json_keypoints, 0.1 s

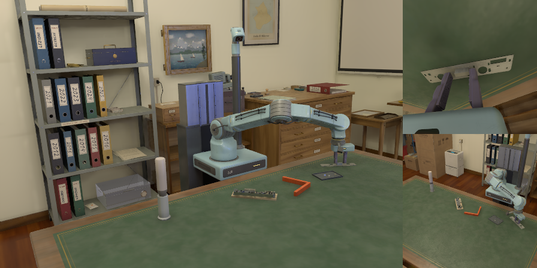R 521 376 24, 0 -1 -100, -52 -85 1, 33. Base. Camera 1636 -1056 608, -84 49 -24, 51 86 -4
{"arm": {"points": [521.0, 376.8, 143.7, 534.4, 398.9, 23.6, 506.6, 353.3, 23.9]}, "base": [0.0, 0.0, 0.000]}

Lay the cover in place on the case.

{"arm": {"points": [521.3, 377.6, 136.7, 534.9, 399.8, 16.6, 507.1, 354.2, 16.9]}}
